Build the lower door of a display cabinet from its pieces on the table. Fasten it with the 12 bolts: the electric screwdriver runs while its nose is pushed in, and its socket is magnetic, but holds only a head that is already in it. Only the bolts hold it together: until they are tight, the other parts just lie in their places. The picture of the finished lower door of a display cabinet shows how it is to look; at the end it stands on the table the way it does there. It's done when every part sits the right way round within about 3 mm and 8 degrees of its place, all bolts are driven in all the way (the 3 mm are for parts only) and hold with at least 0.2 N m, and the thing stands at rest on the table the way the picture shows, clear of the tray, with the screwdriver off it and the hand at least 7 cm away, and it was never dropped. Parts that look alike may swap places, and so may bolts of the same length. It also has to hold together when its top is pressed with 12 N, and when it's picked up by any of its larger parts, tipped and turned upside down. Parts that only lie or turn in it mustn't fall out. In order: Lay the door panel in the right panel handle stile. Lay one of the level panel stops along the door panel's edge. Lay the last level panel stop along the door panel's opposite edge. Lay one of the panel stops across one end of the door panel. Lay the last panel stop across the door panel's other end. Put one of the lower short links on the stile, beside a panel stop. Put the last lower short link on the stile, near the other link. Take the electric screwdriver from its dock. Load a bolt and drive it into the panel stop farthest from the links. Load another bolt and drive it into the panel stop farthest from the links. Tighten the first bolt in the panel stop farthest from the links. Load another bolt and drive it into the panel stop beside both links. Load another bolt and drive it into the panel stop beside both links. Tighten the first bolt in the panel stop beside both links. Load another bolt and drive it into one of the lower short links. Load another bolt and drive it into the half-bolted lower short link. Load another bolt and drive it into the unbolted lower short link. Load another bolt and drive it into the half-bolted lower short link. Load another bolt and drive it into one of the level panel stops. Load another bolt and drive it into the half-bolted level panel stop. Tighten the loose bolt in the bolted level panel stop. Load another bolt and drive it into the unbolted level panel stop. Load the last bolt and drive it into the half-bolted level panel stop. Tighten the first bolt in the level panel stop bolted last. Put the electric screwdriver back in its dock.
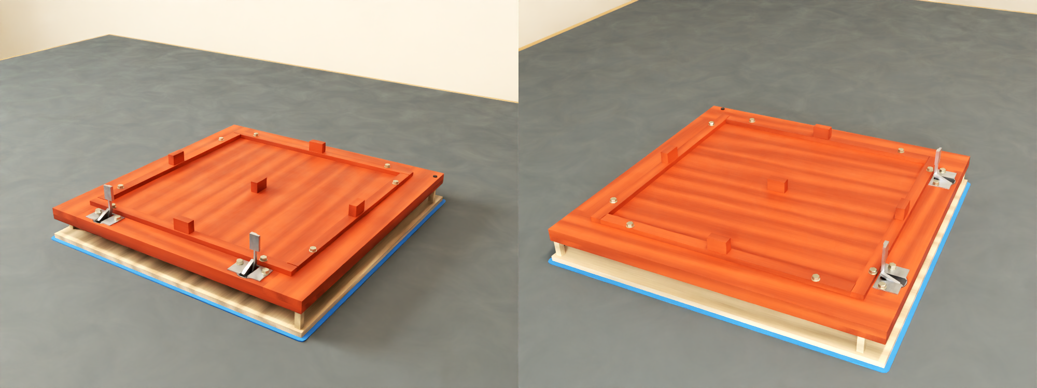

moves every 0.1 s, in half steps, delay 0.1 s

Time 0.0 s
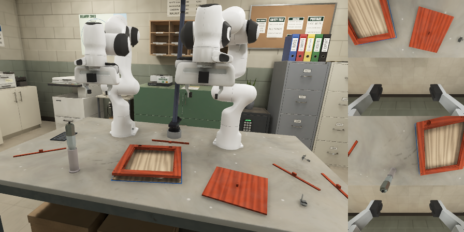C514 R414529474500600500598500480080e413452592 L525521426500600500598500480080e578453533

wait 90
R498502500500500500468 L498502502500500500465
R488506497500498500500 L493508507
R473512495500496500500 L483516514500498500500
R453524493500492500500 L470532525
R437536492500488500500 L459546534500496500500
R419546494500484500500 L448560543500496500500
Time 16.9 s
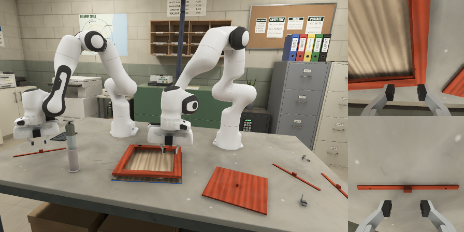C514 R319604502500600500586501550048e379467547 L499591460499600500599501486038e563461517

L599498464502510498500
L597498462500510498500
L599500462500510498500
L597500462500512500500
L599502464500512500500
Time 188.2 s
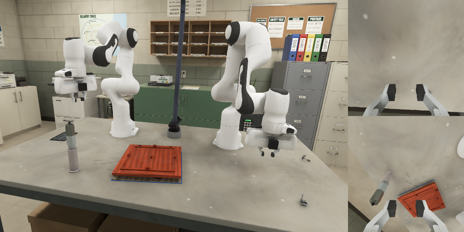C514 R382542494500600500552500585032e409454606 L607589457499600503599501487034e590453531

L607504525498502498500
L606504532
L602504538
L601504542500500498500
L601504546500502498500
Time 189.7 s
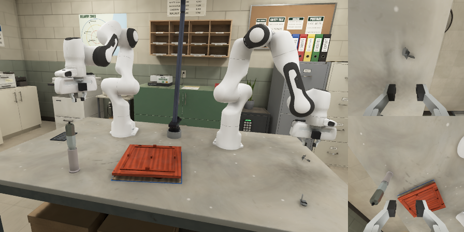C514 R382542494500600500552500585032e409454606 L679592499500600500598500480034e608456530

L516502517
hold
L500502500
hold
hold
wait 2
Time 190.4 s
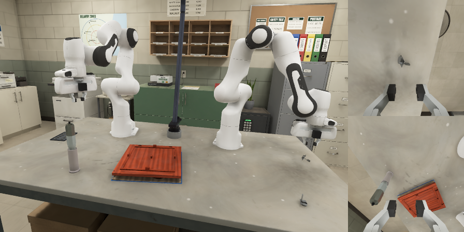C514 R382542494500600500552500585032e409454606 L682593502500600500598500481034e610457529

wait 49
L500500500500498500517
L498502502500490500500
L498504502500480500500
L498506502500466500500
L498508502500454500500
L496510504500444500500
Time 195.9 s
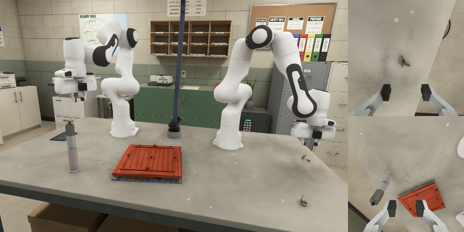C514 R382542494500600500552500585032e409454606 L682594503500600500600500495051e610457528

L496512504500438500500
L496512502500438500500
L498512502500438500500
L498512502500438500500
L498512500500442500500
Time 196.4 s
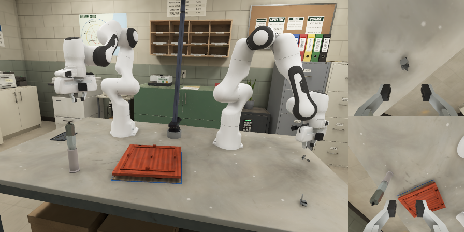C514 R382542494500600500552500585032e409454606 L681597504500600500587500550051e610458525

L498512502500448500500
L498508502500458500500
L498506502500472500500
L498504500500484500500
hold
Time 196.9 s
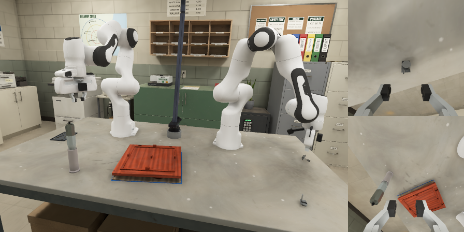C514 R382542494500600500552500585032e409454606 L680599504500600500557500582051e611460521

hold
hold
hold
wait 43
L500502500500500500486
L500510500
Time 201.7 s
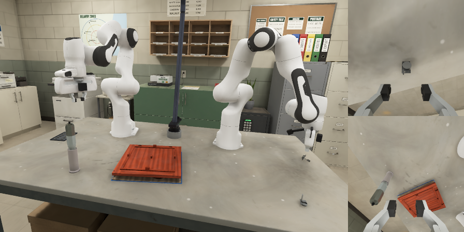C514 R382542494500600500552500585032e409454606 L680599504500600500555500583051e611460520

L500520500
L500528498
L500532498
L502530500
L500526500
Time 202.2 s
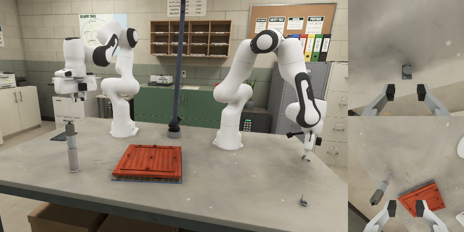C514 R382542494500600500552500585032e409454606 L680605504500600500555500583037e614463516

L500520500
L500514500
L500508502
L500504500
hold
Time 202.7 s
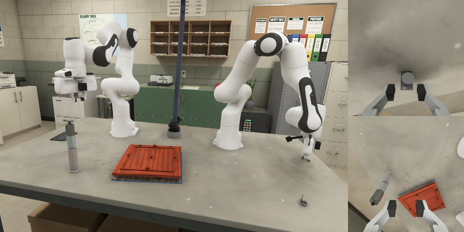C514 R382542494500600500552500585032e409454606 L680610504500600500555500583037e618466513

hold
L500500500500502500463
hold
hold
hold
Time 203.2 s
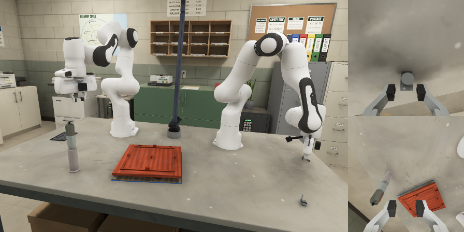C514 R382542494500600500552500585032e409454606 L680610504500600500556500583028e618466513

hold
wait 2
L500498500
L500494500
L500484500
L500476500
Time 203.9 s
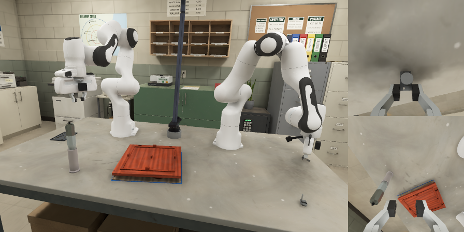C514 R382542494500600500552500585032e409454606 L680609504500600500556500583019e618466513

L500468500
L500464500
L500468500
L500476500
L500488500
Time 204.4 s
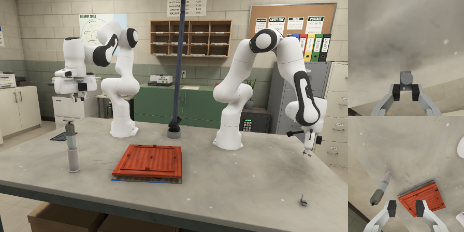C514 R382542494500600500552500585032e409454606 L680602504500600500556500583019e612461518

hold
hold
hold
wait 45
R500500500500500500487
R506500497502504498500 L493498495500502500500
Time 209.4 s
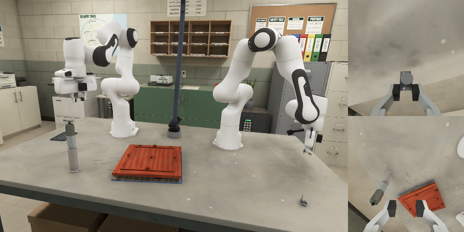C514 R382542494500600500552500585032e409454606 L680600504500600500556500583019e611460520

R514500495502512496500 L485494487498506502500
R531500489503522492500 L469488475499512506500
R547500483507534487500 L452482463497520508500
R562500478510544483500 L435476452495526511500
R572500473512550481500 L420474448493530513500
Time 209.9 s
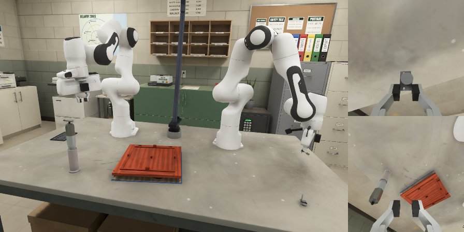C514 R389542492508600503568493573019e409453603 L672597498496600498565504576019e608458523

R577504470516554480500 L412472444491532513500
R577506468518554480500 L410470447491534513500
R577508466520554480500 L409470451491534515500
R577510466522554482500 L407472455489534515500
R579514468524552483500 L405472459489532513500
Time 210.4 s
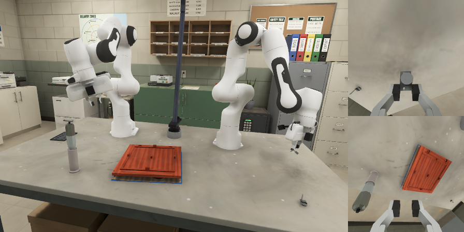C514 R410543484528595510591470528019e409451592 L649590484484598494583517553019e600453537

R577514468526552483500 L403472459487532513500
R577514468528550483500 L402472462487532513500
R577514470530550483500 L402474466487532513500
R580516472533548485500 L402474468485532512500
R577516470535548486500 L401476470485532512500
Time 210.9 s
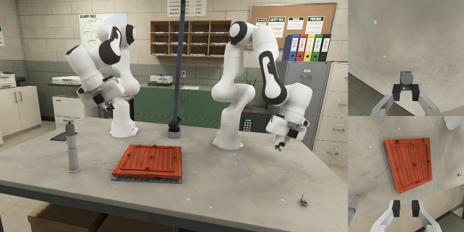C514 R430547476547587516587458474019e410451577 L624583474471595490592530524019e596452549

R578516472537546486500 L401474470483532512500
R576516474539546486500 L399474472483532512500
R576518476541544488500 L397474476483530512500
R578518476543542488500 L395476478481530512500e504502522
R578520478543540488500 L396476480479530512500
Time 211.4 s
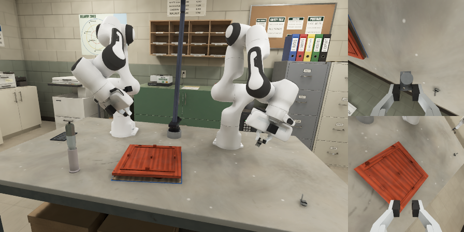C514 R451551469564574522561469428019e411454563 L597576466459590486591540492019e595452557

R576522480545538489500 L394476482479530510500
R573524485541532490500 L396476482479528510500
R567526489535528492500 L396478484479528510500
R558524496527520493500 L396478488479528510500
R548520501518512496500 L395476490477528510500
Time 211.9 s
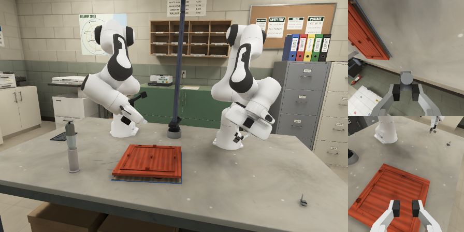C514 R470557465576559526534497406019e414458550 L569570462448583482581542460019e599453559

R530516503508506497500 L395476490475526509500
R519512504 L395478494475526509500
R508508503 L395482498477526508500
L395482498477526508500
L394482501475524509500
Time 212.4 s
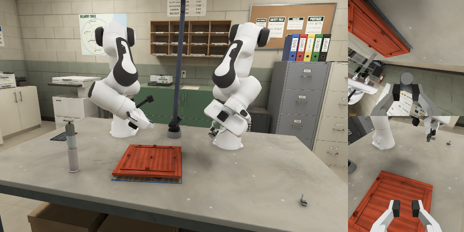C514 R476561466578556527531502405019e416460546 L541565460437575478566536433019e601453553

L394482505473524507500
L394482509473524507500
L395482513473524507500
L397482516473522507500
L399484518473520507500
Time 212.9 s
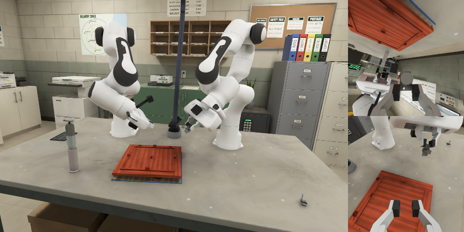C514 R476561466578556526530502405019e416460546 L513560462429565475547519414019e592451544

L406486521475520507500
L418488522477518506500
L439490518482512506500
L461494512488508503500
L480498506
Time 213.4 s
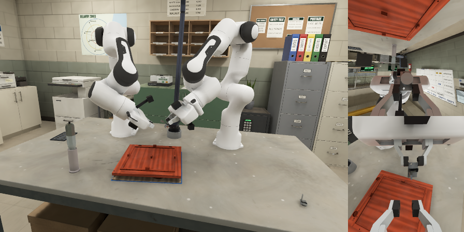C514 R476561466578556526531502405019e416460546 L492557467422557473533501406019e581451541

L492498503498502502500
hold
hold
hold
hold
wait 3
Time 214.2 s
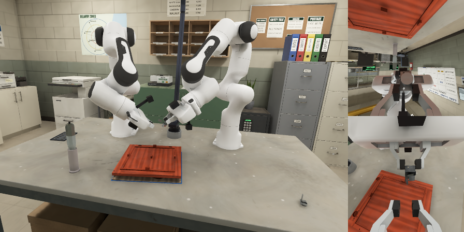C514 R476561466578556526530502405019e416460546 L491556468421556473532500405019e580452541

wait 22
R502498500
R504494500
R510488501500500502500
R515480505500498502500
R519476506502496502500
R519476504502496504500
R521482506
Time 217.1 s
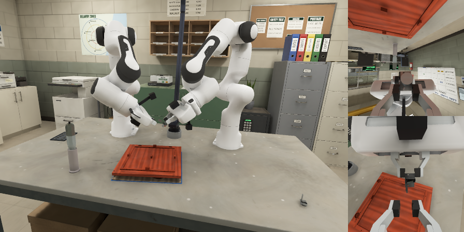C514 R479557466577557528532503405019e416459548 L491556468421556473532500405019e580452541

R519492506
R517502506
R515506505
R513508505
R506508503
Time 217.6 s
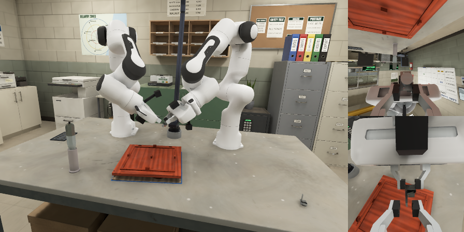C514 R484555468576558529533504406019e417459549 L491556468421556473532500405019e580452541

R504504502
hold
R500500500500500500481
R500500500
hold
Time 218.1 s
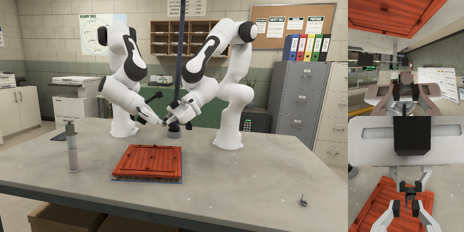C514 R485556468576558529533504406019e418459549 L491556468421556473532500405019e580452541

hold
hold
hold
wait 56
L500500500500500498517
hold
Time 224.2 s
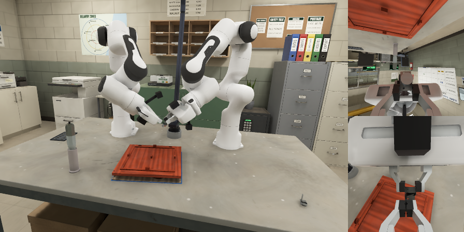C514 R485556468576558529533504406002e418459549 L491556468421556474532501405019e580452541

hold
hold
hold
L506498501
L512492503
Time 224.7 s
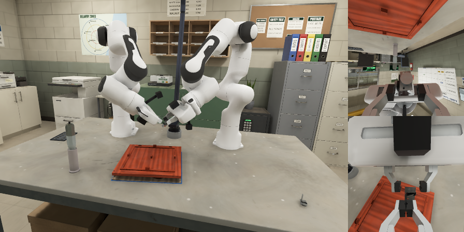C514 R485556468576558529533504406002e418459549 L491556468422556474532500405036e580452541

L523484506
R500500500500498500500 L533480507
R500502504494496501500 L549482503504498498500
R503504510488492501500 L562488496508496495497
R506506520478484502500 L577498484511494491507
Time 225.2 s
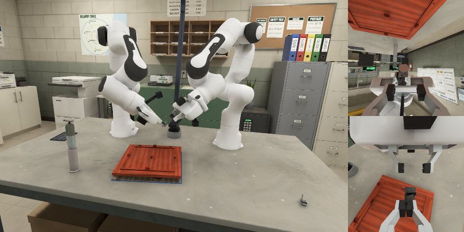C514 R485557469576559529535501406002e418459549 L500552469422557474533502405036e588451546

R509510527468476503500 L588512471515490486500e545504508
R509514533458468502500 L593522461517488484500
R510518537454462505500 L594528454519488484500
R510518537454460505500 L594532452519488484500
R512520537456458506500 L594536450516486482500
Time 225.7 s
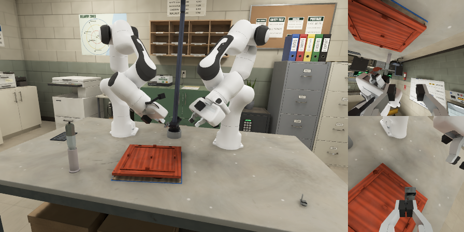C514 R487560477567570526559472424002e419457555 L523557460432570478541512410033e598452548

R512522537456456506500 L594538450516486482500
R512522537458456506500 L593538448516486482500
R510522535461454508500 L593538446516484482500
R508524535461452508500 L591540447514484482500
R510524535463452508500 L591540445514484481500
